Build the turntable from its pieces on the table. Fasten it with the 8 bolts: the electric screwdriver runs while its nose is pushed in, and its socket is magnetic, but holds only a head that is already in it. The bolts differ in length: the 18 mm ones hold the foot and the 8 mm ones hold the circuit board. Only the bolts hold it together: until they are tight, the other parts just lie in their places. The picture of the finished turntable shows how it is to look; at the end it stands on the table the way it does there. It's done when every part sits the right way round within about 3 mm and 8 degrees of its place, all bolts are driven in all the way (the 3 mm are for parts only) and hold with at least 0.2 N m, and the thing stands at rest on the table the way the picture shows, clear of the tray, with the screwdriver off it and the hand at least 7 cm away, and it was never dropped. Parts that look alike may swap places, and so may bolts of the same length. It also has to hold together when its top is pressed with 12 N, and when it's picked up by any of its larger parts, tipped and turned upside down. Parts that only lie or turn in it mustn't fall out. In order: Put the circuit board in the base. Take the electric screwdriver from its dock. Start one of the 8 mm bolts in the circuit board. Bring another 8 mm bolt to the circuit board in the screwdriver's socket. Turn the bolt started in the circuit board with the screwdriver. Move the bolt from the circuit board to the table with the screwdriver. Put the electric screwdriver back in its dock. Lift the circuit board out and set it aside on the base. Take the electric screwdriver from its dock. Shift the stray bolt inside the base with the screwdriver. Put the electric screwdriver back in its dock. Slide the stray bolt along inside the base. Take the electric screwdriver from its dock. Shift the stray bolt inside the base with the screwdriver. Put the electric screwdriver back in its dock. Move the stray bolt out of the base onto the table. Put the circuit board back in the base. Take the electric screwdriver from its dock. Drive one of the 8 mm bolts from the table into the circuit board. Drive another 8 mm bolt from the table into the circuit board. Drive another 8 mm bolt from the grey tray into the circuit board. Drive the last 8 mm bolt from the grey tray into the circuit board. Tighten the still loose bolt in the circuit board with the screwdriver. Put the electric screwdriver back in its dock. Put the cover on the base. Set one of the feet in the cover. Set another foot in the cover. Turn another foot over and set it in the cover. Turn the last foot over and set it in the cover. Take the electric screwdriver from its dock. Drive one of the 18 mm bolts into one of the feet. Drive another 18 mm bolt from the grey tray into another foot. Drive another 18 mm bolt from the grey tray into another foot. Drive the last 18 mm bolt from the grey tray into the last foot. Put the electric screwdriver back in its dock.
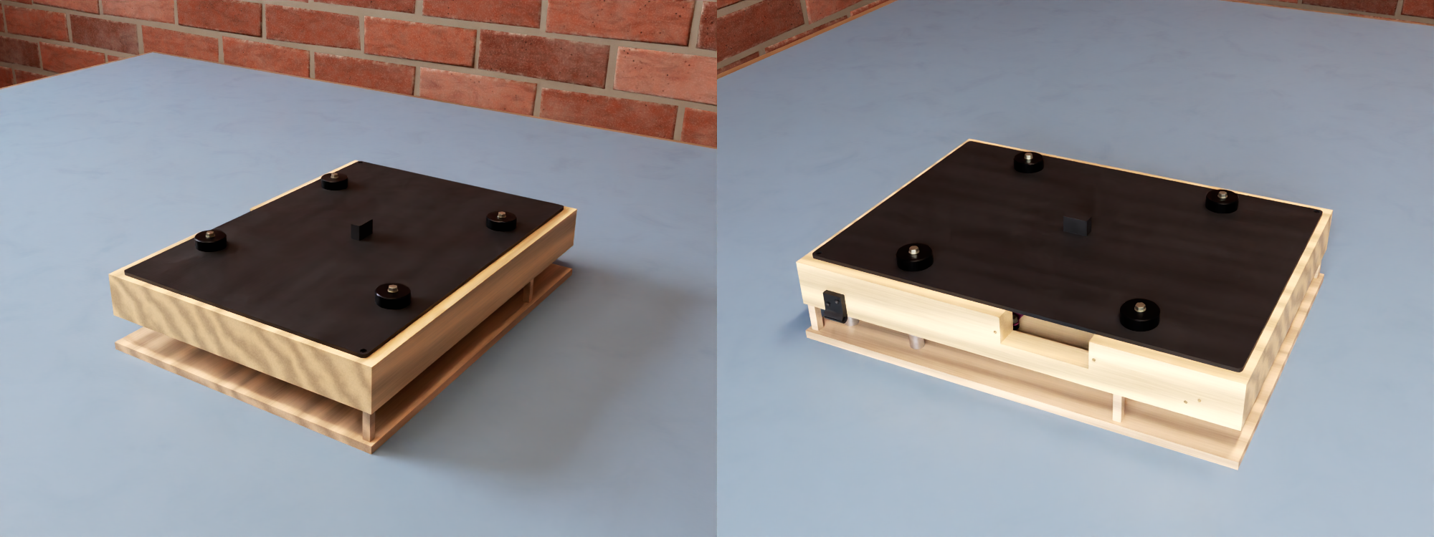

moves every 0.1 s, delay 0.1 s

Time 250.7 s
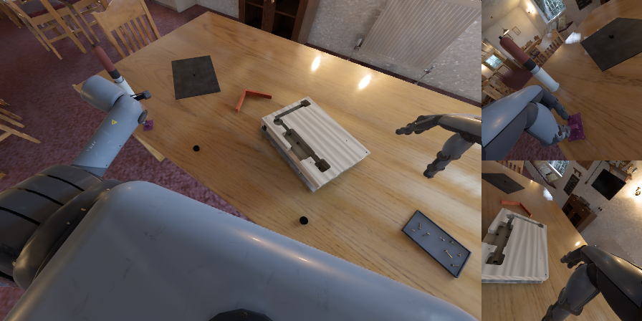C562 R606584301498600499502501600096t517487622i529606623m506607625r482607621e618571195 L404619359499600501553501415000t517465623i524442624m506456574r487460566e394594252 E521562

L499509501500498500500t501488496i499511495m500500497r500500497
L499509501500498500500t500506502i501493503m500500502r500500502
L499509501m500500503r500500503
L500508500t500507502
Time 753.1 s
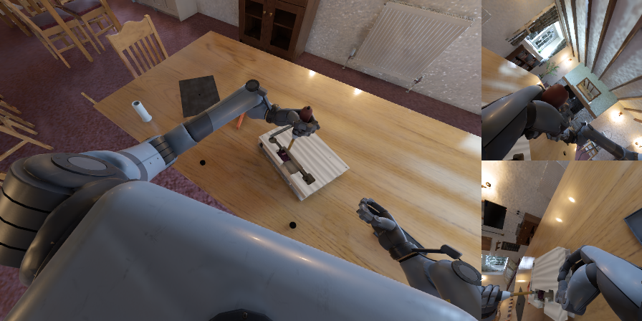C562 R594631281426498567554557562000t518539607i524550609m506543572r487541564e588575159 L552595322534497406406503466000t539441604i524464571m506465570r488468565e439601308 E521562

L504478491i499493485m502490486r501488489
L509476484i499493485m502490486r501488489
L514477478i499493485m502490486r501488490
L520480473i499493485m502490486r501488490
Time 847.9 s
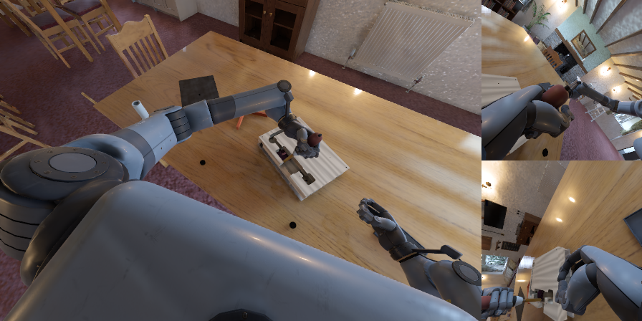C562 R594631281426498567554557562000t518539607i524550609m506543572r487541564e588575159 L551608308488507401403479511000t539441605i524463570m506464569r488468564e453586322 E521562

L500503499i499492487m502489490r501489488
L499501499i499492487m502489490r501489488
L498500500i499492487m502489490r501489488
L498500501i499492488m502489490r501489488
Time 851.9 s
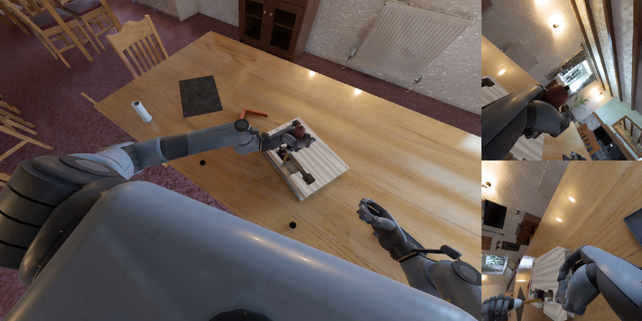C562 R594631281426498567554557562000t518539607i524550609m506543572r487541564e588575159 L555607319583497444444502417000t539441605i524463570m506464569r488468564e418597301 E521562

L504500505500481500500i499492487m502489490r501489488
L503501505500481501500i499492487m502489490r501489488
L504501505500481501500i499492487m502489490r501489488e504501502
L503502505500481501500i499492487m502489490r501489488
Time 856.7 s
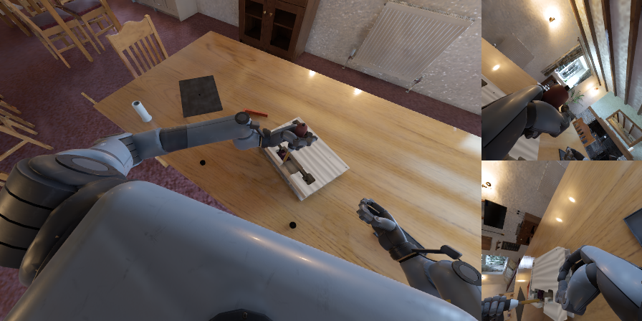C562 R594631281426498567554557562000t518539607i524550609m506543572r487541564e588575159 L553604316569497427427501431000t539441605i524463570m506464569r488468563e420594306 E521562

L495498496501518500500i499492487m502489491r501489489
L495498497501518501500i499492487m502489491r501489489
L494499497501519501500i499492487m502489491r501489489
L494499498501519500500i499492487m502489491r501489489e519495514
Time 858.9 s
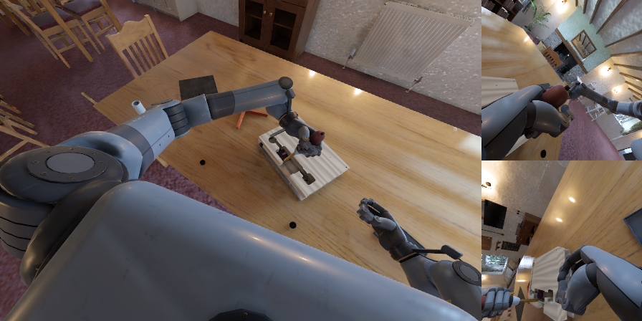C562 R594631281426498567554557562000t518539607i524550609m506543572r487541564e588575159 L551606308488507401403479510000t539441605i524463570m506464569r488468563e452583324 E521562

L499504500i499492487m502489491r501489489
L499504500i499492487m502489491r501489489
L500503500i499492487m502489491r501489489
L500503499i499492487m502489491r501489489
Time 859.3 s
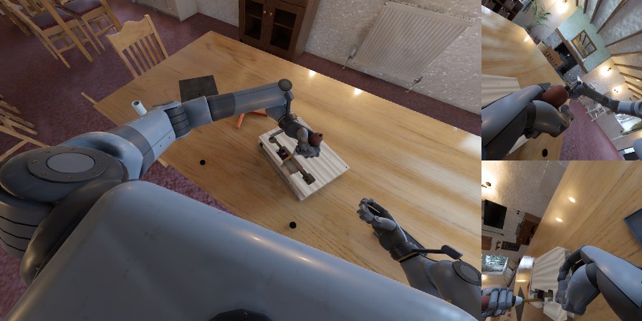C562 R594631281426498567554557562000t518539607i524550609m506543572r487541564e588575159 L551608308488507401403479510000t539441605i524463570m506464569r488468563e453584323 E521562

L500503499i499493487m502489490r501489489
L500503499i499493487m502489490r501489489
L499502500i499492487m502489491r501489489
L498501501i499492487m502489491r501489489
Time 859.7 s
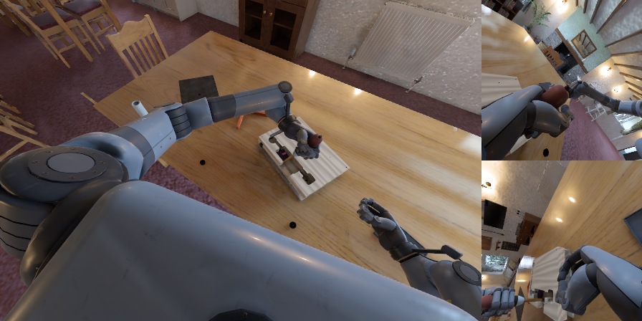C562 R594631281426498567554557562000t518539607i524550609m506543572r487541564e588575159 L551609308488507401403479510000t539441605i524463570m506464569r488468563e453584323 E521562

L497501502i499492487m502489491r501489489
Li499493487m502489491r501489489
L498500502i499493487m502489491r501489489
L495499503499499498500i499493487m502489491r501489489
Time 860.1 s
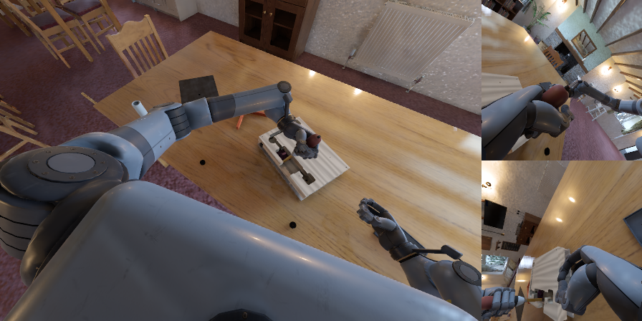C562 R594631281426498567554557562000t518539607i524550609m506543572r487541564e588575159 L551609308488508401403479510000t539441605i524463570m506464569r488467564e453584323 E521562

L490498506496499494500i499492487m502489491r501489489
L486497508495500491500i499492487m502489490r501489489
L485497508494500490500i499493487m502489490r501489489
L486498508494500491500i499493487m502489490r501489489
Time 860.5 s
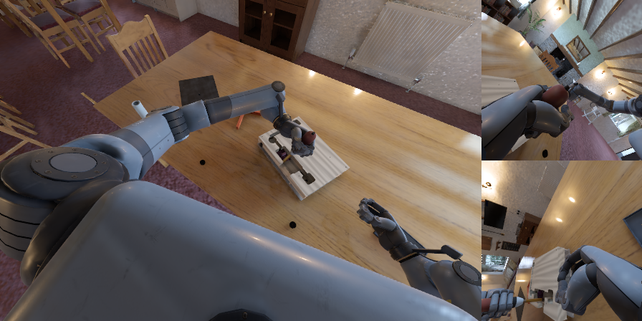C562 R594631281426498567554557562000t518539607i524550609m506543572r487541564e588575159 L546608311489504401401490511000t539441605i524463570m506464569r488467564e450588321 E521562

L489499507495500493500i499493487m502489491r501489489
L492500505496500495500i499492487m502489491r501489489e501502498
Li499493487m502489491r501489489
L500500501i499493487m502489490r501489489
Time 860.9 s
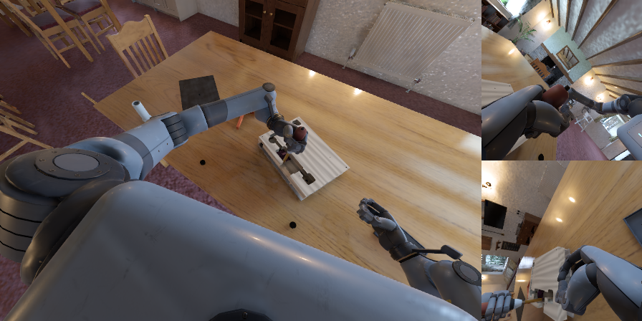C562 R594631281426498567554557562000t518539607i524550609m506543572r487541564e588575159 L542607313489498401401501511000t539441605i524463570m506464569r488467564e450589320 E521562

Li499493487m502489490r501489489
L500500500500500500500i499493487m502489490r501489488
Li499493487m502489491r501489488
Li499493487m502489491r501489489
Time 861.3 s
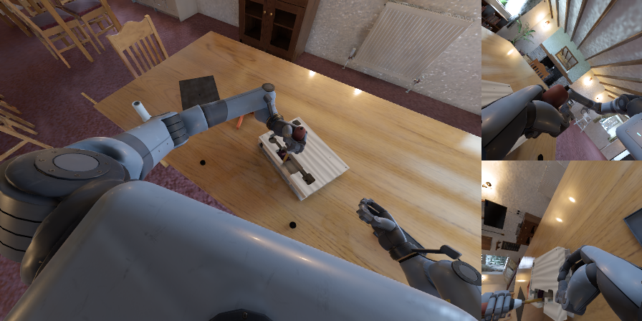C562 R594631281426498567554557562000t518539607i524550609m506543572r487541564e588575159 L542607313489498401401501511000t539441605i524463570m506464569r488467563e450589320 E521562

Li499492487m502489491r501489489
Li499493487m502489491r501489489
Li499493487m502489491r501489489
L501500500500499500500i499493487m502489491r501489489
L503500500500492500500i499493487m502489491r501489489
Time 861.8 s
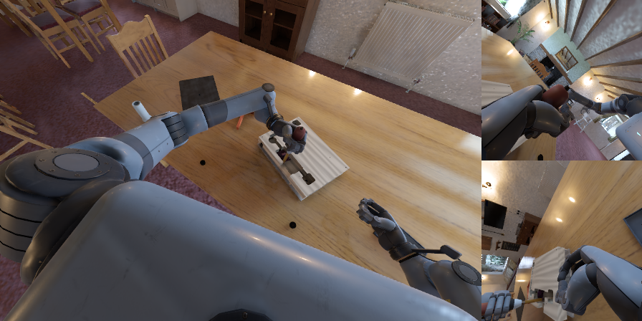C562 R594631281426498567554557562000t518539607i524550609m506543572r487541564e588575159 L542607313489498401401501510000t539441605i524463570m506464569r488467563e449589319 E521562

L505499500500485500500i499493487m502489490r501489489
L506499501500482500500i499493487m502489490r501489489e474513486
L506499502500481499500i499493487m502489491r501489488
L506499501500481499500i499493487m502489491r501489488
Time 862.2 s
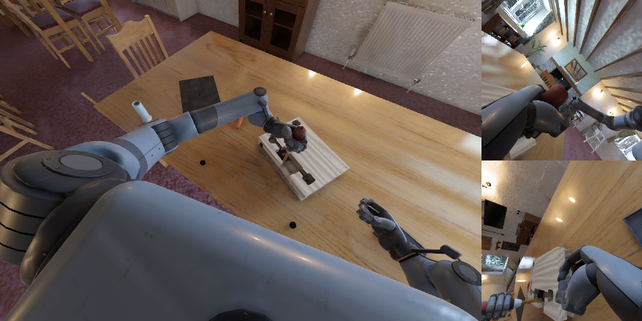C562 R594631281425498567554557562000t518539607i524550609m506543572r487541564e588575159 L545607314511498401401501489000t539441605i524463570m506464569r488467564e442593316 E521562

L507499501500481500500i499493487m502489491r501489488
L507500501501481500500i499493487m502489491r501489489
L507500501501481500500i499493487m502489491r501489489
L507500502501481500500i499493487m502489491r501489489
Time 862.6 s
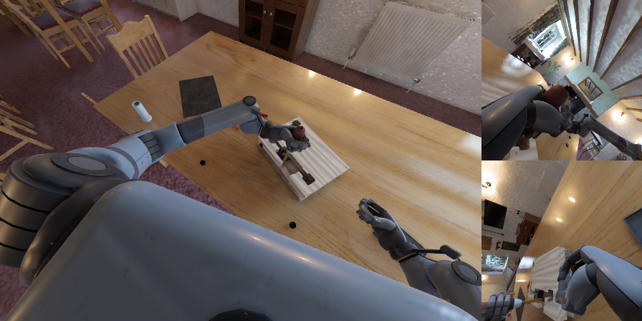C562 R594631281425498567554557562000t518539607i524550609m506543572r487541564e588575159 L549607314542498409409502458000t539441605i524463570m506464569r488468563e429597308 E521562

L507500502500481500500i499493487m502489491r501489489
L506499503500481500500i499493487m502489491r501489489
L506499503500481500500i499493487m502489491r501489489
L506499504500481500500i499493487m502489491r501489489e487499493
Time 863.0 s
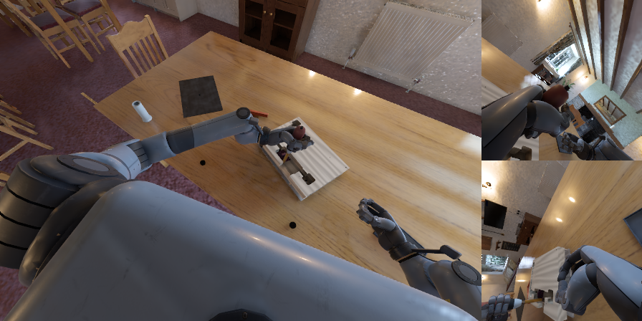C562 R594631281426498567554557562000t518539607i524550609m506543572r487541564e588575159 L552607316563498423423502437000t539441605i524463570m506464569r488467563e423598303 E521562

L505500504501482500500i499493487m502489491r501489489
L505500504501482500500i499493487m502489491r501489489
L505501505500481500500i499493487m502489491r501489489
L504501506500481500500i499493487m502489491r501489489
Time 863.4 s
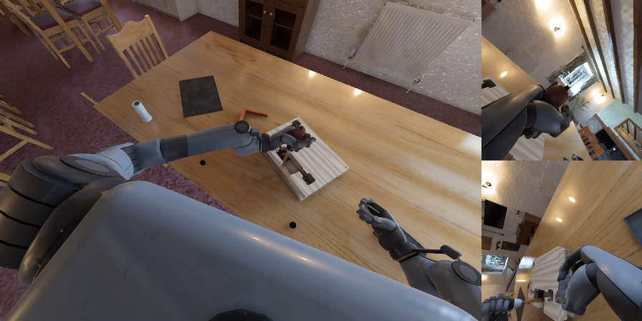C562 R594631281426498567554557562000t518539607i524550609m506543572r487541564e588575159 L556607319584497447447502416000t539441605i524463570m506464569r488468563e418598301 E521562

L503501507500481500500i499493487m502489491r501489489
L503501507500481500500i499493487m502489491r501489489
L503500507500481500500i499493487m502489491r501489489e505502502
L503500507500481500500i499493487m502489491r501489489
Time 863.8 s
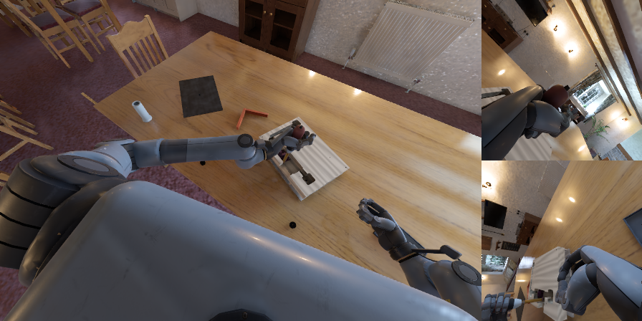C562 R594631281426498567554557562000t518539607i524550609m506543572r487541564e588575159 L557607323596497473473502404000t539441605i524463570m506464569r488468563e419597303 E521562

L503501506500482500500i499493487m502489491r501489489e510514491
L502501506500482500500i499493487m502489491r501489489
L502500507500481500500i499493487m502489491r501489489e513522479
L501500507500481500500i499493487m502489491r501489489
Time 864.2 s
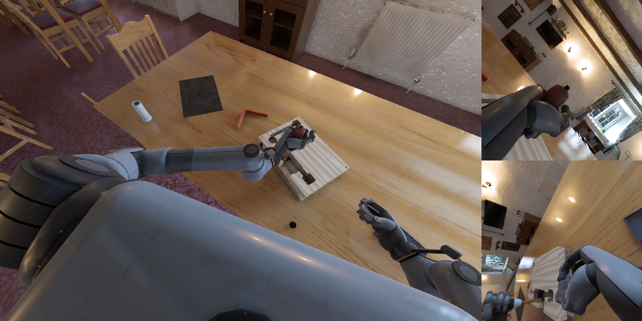C562 R594631281426498567554557562000t518539607i524550609m506543572r487541564e588575159 L558607327600497501501502400000t539441605i524463570m506464569r488467563e424604297 E521562

L500500507500481500500i499493487m502489491r501489489
L500500507500481500500i499493487m502489491r501489489
L500500507500481500500i499493487m502489491r501489489
L499500507500481499500i499493487m502489491r501489489
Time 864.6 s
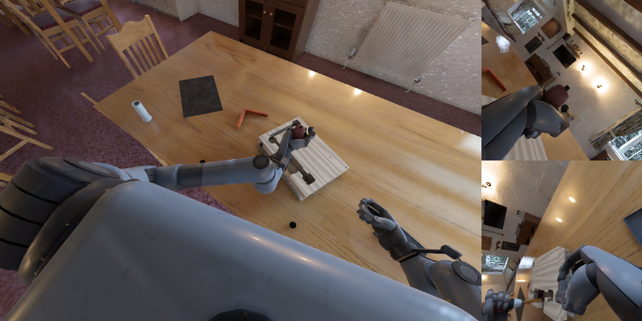C562 R594631281426498567554557562000t518539607i524550609m506543572r487541564e588575159 L558607331596497529529503404000t539441605i524463570m506464569r488468563e432612288 E521562

L499500506500483499500i499493487m502489491r501489489
L499500503500489500500i499493487m502489491r501489489
L500500501i499493487m502489491r501489489
Li499493487m502489491r501489489
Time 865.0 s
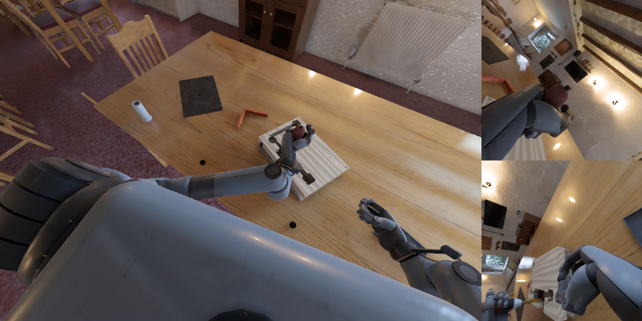C562 R594631281426498567554557562000t518539607i524550609m506543572r487541564e588575159 L557607333589497545545503411000t539441605i524463570m506464569r488467563e438615283 E521562

Li499493487m502489491r501489489
Li499493487m502489491r501489489
Li499493487m502489491r501489489
Li499493487m502489491r501489489
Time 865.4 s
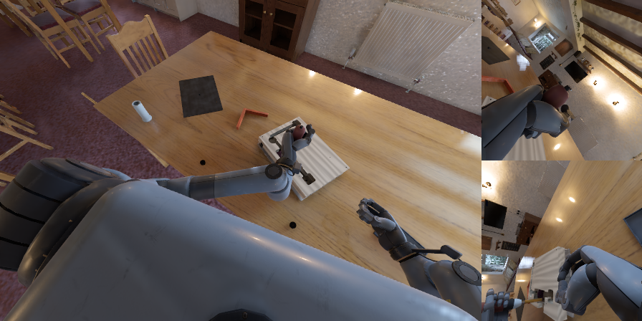C562 R594631281426498567554557562000t518539607i524550609m506543572r487541564e588575159 L557607333589497545545503411000t539441605i524463570m506464569r488467563e438615283 E521562

Li499493487m502489491r501489489
Li499493487m502489491r501489489
Li499493487m502489491r501489489
L500499500i499493487m502489491r501489489
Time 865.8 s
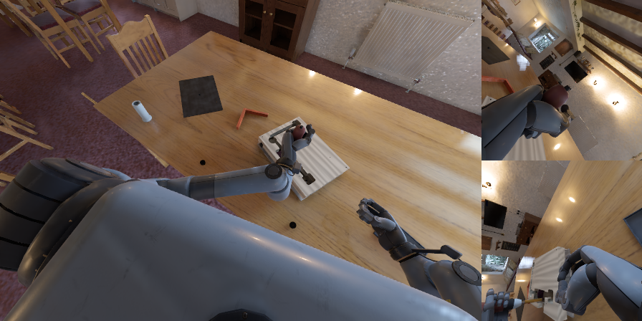C562 R594631281426498567554557562000t518539607i524550609m506543572r487541564e588575159 L557607333589497545545503411000t539441605i524463570m506464569r488467563e438615283 E521562

L500498500i499492487m502489491r501489489
L501496500i499492487m502489491r501489489
L501494500499501500500i499493487m502489491r501489489
L501492498499504500500i499493487m502489491r501489489
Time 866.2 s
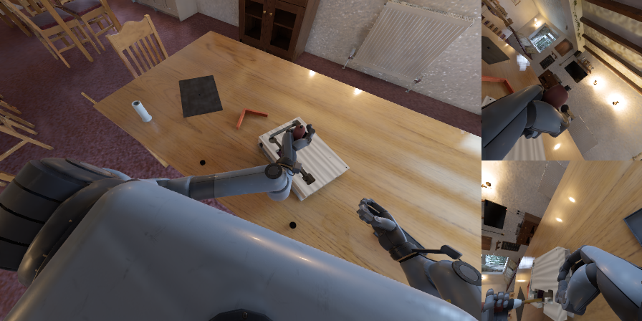C562 R594631281426498567554557562000t518539607i524550609m506543572r487541564e588575159 L557607333589497545545502411000t539441605i524463570m506464569r488467563e438615282 E521562

L501493496500507500500i499493487m502489491r501489489
L501495495500512500500i499493487m502489491r501489489
L501496494499516501500i499493487m502489491r501489489
L500497493500518501500i499493487m502489491r501489489
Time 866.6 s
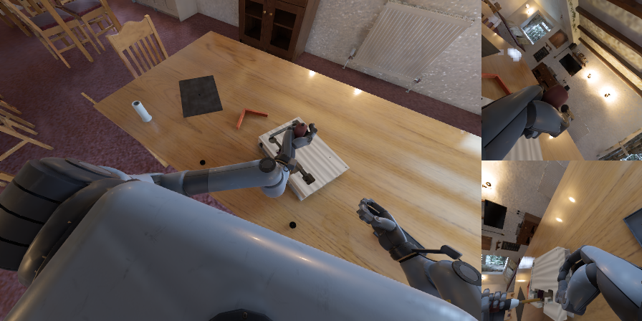C562 R594631281426498567554557562000t518539607i524550609m506543572r487541564e588575159 L558604330596497528528501404000t539441605i524463570m506464569r488467563e432612288 E521562

L499498493500518500500i499493487m502489491r501489489
L499499493500518500500i499493487m502489491r501489489
L499500494500519501500i499493487m502489491r501489489
L498499494500519501500i499493487m502489491r501489489
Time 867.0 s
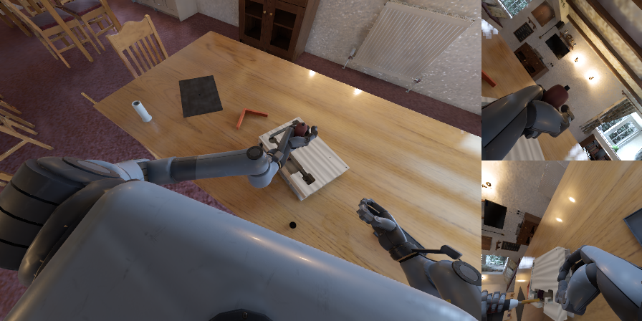C562 R594631281426498567554557562000t518539607i524550609m506543572r487541564e588575159 L559604326600497501501501400000t539441605i524463570m506464569r488467563e424604296 E521562

L498499493500519501500i499493487m502489491r501489489
L498499492500519501500i499493487m502489491r501489489
L497499492501519501500i499493487m502489491r501489489
L496500494501518501500i499493487m502489491r501489489
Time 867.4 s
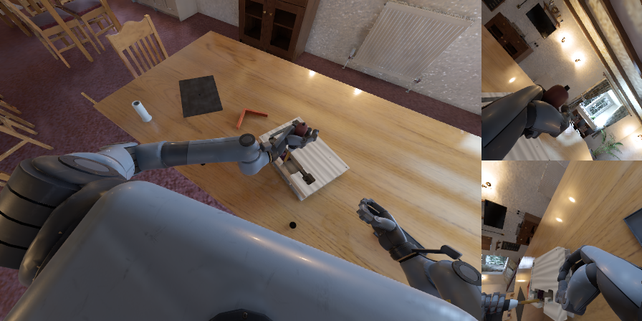C562 R594631281426498567554557562000t518539607i524550609m506543572r487541564e588575159 L558603322596497473473501404000t539441605i524463570m506464569r488467563e419596303 E521562

L496501495500518501500i499493487m502489491r501489489
L495500495500519501500i499493487m502489491r501489489
L495500495501519501500i499493487m502489491r501489489
L495500495501518500500i499493487m502489491r501489489
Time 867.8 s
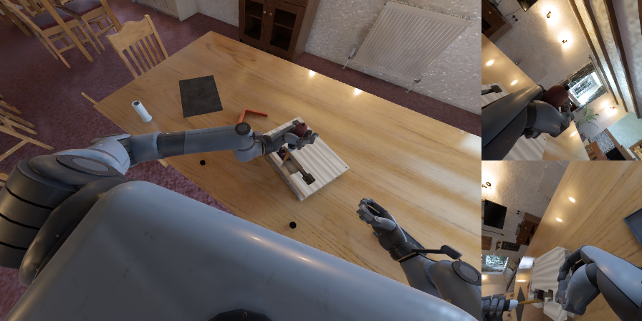C562 R594631281426498567554557562000t518539607i524550609m506543572r487541564e588575159 L556604319585497447447501415000t539441605i524463570m506464569r488467563e417593305 E521562

L495500495500518500500i499493487m502489491r501489489
L494500495501519501500i499493487m502489491r501489489
L494499496501518501500i499492487m502489491r501489489e509496510
L494499497500518501500i499492487m502489491r501489489
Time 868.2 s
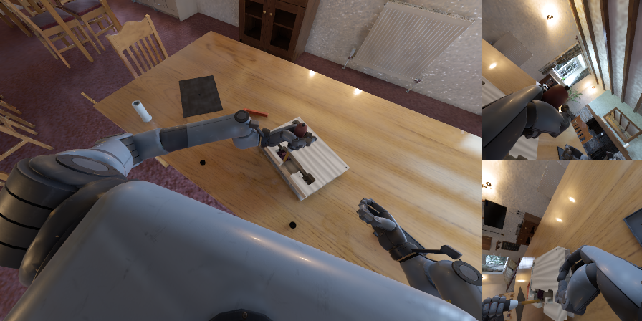C562 R594631281426498567554557562000t518539607i524550609m506543572r487541564e588575159 L553604316567497426426501433000t539441605i524463570m506464569r488467563e420594306 E521562

L495498497501519500500i499493487m502489491r501489489
L495499497501519500500i499493487m502489491r501489489
L495500498501518500500i499493487m502489491r501489489
L495500499501518501500i499493487m502489491r501489489e520494515
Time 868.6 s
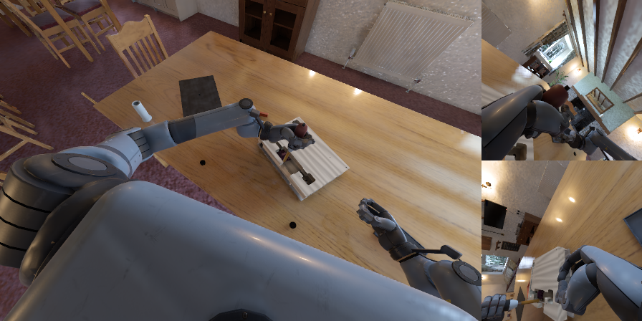C562 R594631281426498567554557562000t518539607i524550609m506543572r487541564e588575159 L550604314544497410410502456000t539441605i524463570m506464569r488467563e427594311 E521562

L496500498501518502500i499493487m502489491r501489489
L498500496501518503500i499493487m502489491r501489489
L501500494502517506500i499493487m502489491r501489489
L505500493503516508500i499493487m502489491r501489489
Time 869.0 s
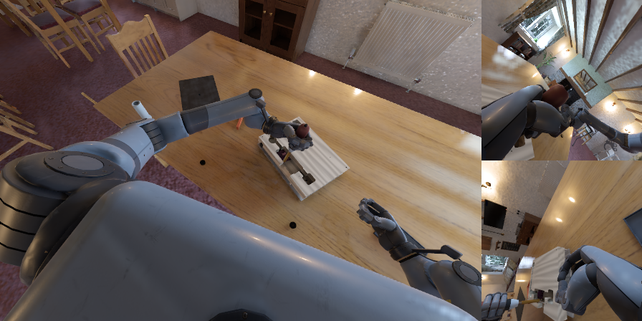C562 R594631281426498567554557562000t518539607i524550609m506543572r487541564e588575159 L548604312518499402402497482000t539441605i524463570m506464569r488467563e437590317 E521562

L508500492504515509500i499493487m502489491r501489489
L509500492505515509500i499493487m502489491r501489489
L508500493505514509500i499493487m502489491r501489489e527483513
L505500494504511507500i499493487m502489491r501489489
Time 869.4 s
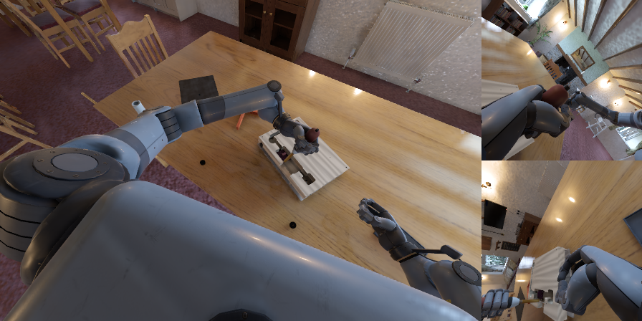C562 R594631281426498567554557562000t518539607i524550609m506543572r487541564e588575159 L551605309495505400402483504000t539441605i524463570m506464569r488467563e449584323 E521562

L503500496503507504500i499493487m502489491r501489489
L501500498503504502500i499493487m502489491r501489489
Li499493487m502489491r501489489
Li499493487m502489491r501489489
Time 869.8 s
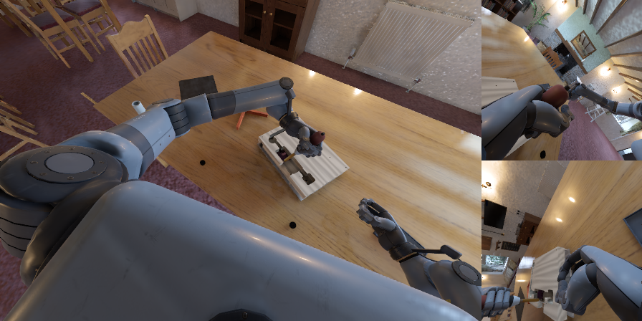C562 R594631281426498567554557562000t518539607i524550609m506543572r487541564e588575159 L552605308488507401403479510000t539441605i524463570m506464569r488467563e453582324 E521562

Li499493487m502489491r501489489
Li499493487m502489491r501489489
Li499492487m502489491r501489489
L499501500i499492487m502489491r501489489
L499503500i499493487m502489491r501489489
L498504500i499493487m502489491r501489489
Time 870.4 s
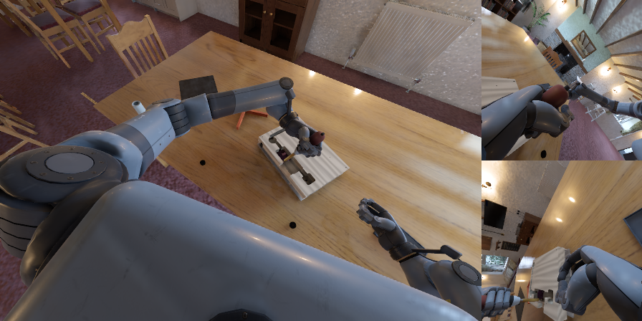C562 R594631281426498567554557562000t518539607i524550609m506543572r487541564e588575159 L552606308488507401403479510000t539441605i524463570m506464569r488467563e453583324 E521562

L498505500i499493487m502489491r501489489
L499505500i499493487m502489491r501489489
L500504500i499492487m502489491r501489489
L500503499i499492487m502489491r501489489
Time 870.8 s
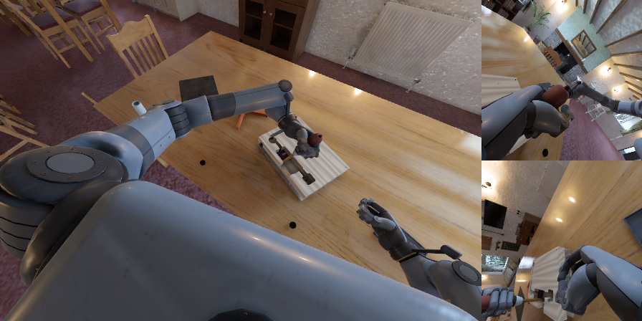C562 R594631281426498567554557562000t518539607i524550609m506543572r487541564e588575159 L551608308488507401403479510000t539441605i524463570m506464569r488467563e453583323 E521562

L500502499i499493487m502489491r501489489
L499501499i499493487m502489491r501489489
L498501500i499493487m502489491r501489489
L498501501i499492487m502489492r501489489
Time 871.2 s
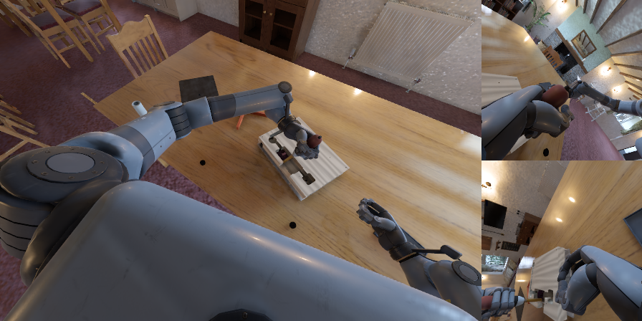C562 R594631281426498567554557562000t518539607i524550609m506543572r487541564e588575159 L551609308488507401403479510000t539441605i524463570m506464569r488467563e453584323 E521562

L497501502500499500500i499492487m502489492r501489489
Li499493487m502489492r501489489
L498500501i499493487m502489491r501489489
L494498504498500497500i499493487m502489491r501489489
